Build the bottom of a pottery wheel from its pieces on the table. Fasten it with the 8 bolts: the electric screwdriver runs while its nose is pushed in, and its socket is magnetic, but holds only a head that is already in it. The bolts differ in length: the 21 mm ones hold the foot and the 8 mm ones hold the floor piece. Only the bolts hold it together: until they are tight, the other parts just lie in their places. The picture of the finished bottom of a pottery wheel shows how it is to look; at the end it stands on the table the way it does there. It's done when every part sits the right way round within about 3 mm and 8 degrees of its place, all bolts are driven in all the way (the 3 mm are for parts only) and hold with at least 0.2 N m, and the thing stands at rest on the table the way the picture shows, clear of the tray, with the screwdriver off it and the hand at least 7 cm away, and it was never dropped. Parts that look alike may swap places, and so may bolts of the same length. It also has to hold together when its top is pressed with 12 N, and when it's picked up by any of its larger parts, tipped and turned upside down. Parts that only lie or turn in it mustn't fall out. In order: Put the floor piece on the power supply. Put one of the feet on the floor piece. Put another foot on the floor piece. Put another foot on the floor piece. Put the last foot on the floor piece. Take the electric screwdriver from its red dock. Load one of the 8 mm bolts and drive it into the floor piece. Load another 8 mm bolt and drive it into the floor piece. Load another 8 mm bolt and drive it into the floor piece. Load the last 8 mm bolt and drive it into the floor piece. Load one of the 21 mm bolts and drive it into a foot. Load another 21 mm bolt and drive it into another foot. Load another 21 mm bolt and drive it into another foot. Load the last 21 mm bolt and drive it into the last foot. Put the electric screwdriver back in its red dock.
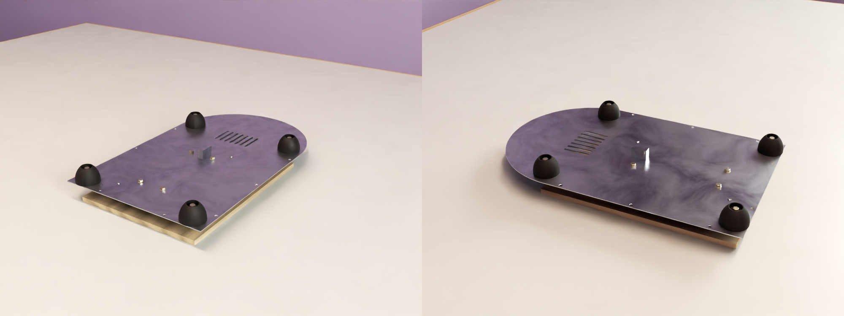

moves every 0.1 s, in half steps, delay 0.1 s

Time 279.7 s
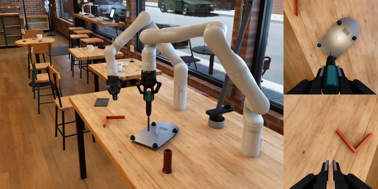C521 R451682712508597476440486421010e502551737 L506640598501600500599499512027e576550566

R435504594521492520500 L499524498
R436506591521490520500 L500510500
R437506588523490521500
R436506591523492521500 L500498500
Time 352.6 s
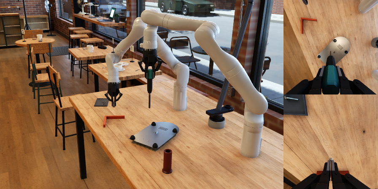C521 R450694708500596473600501504002e495560700 L508618629500600500599500514027e572553586

hold
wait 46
R500498500500496500500 L500496500500498500500
R500486500497486502500 L500490500500490500500
R502474496493472504500 L498488501500482500500
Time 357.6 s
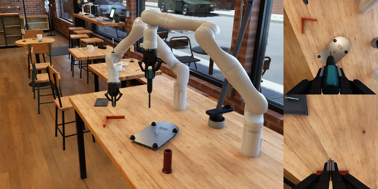C521 R450694708501596472600501506002e495560700 L508617629500600500599500516027e572553586

R509466488493458507500 L498498501500480500500
R518468475490450506500 L498510501500480500500
R522474468488448507500
R527484464486448508500 L500500500
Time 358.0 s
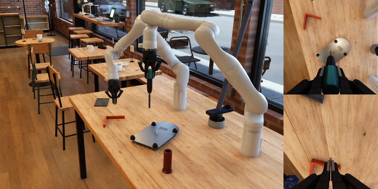C521 R453687705506594467593507536002e497557704 L508618629501600500595500530027e572553587

R530488461487448510500
R531492462486448511500e507492507
R529492459484450512500
R529494459484450512500
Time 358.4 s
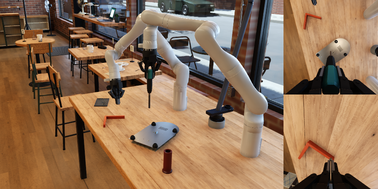C521 R459685696512591461571519568002e499554707 L508618629500600500595500530027e572553587

R530494461482450513500
R530496461482450513500
R530496461481450514500
R530496461479452515500
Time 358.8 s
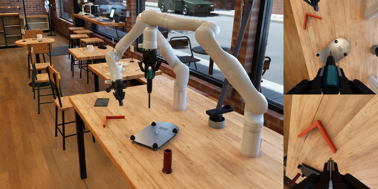C521 R465684687519588456539535585002e500553710 L508618629500600500595500530027e572553587

R531496462479454515500
R529494459480452517500
R529494459478452518500
R528496462475454517500
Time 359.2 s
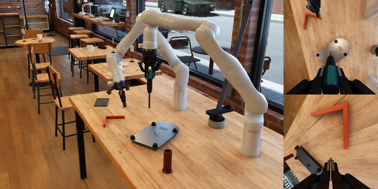C521 R471683680524584452507548587002e500553713 L508618629500600500595500530027e572553587

R531498462475456517500
R531496462475456520500
R530494461475456520500
R530496461475458520500
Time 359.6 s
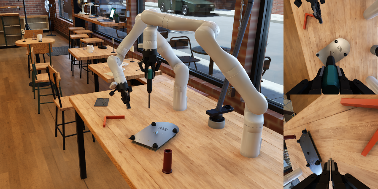C521 R478682671531578446467562571002e498554716 L508618629500600500595500530027e572553587

R529496459473458521500
R529494459471458522500
R530494461471458522500e489510509
R531496462471460522500
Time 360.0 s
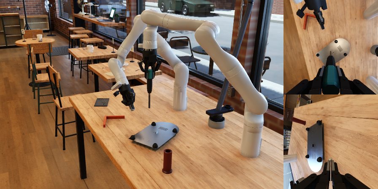C521 R484681662537573442438566543002e496555719 L508618629500600500595500530027e572553587

R531496462470462523500
R529494463468462524500
R530494461468462524500
R530494461469464526500
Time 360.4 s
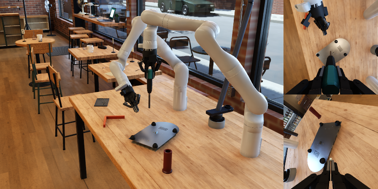C521 R490680653542566438419558508002e493558722 L508618629500600500595500530027e572553587

R530496461467464527500
R530496461466466525500
R530496461466466525500
R530494461466468528500
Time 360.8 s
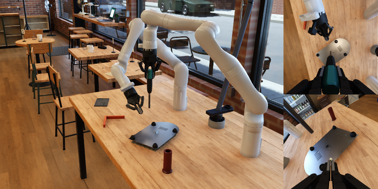C521 R496679645546560434412539473002e489562725 L508618629500600500595500530027e572553587

R530496461466468528500
R526498463467470527500
R522498468471476522500e478528506
R519498474477482516500
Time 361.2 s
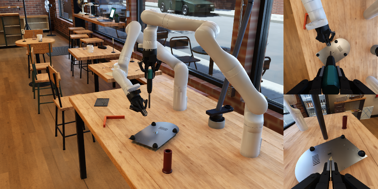C521 R503678636550553432416511446002e484568728 L508618629500600500595500530027e572553587

R517500478486490511500
R515500482494496506500 L500498500
R510500489
hold
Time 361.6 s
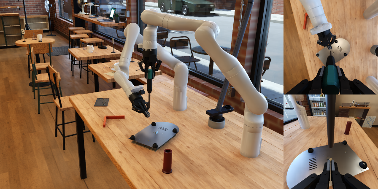C521 R506678632551551431420500440002e481571728 L508618629500600500595500530027e572553587

hold
hold
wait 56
L500502500
L500512500500498500500
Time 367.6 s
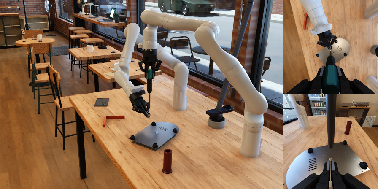C521 R506678632551551431420500441002e481571728 L508618629500600500595500530027e572553587

L501522502500496500500
L498526501
L500526500500498500500
L499522498
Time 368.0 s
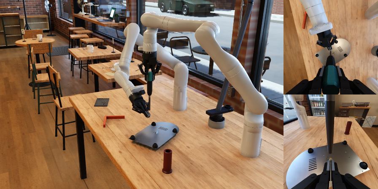C521 R506678632551551431420500441002e481571728 L508621630500600500595500531027e572553586

L500516500
L500510500
R500498500 L500508500
L500504500
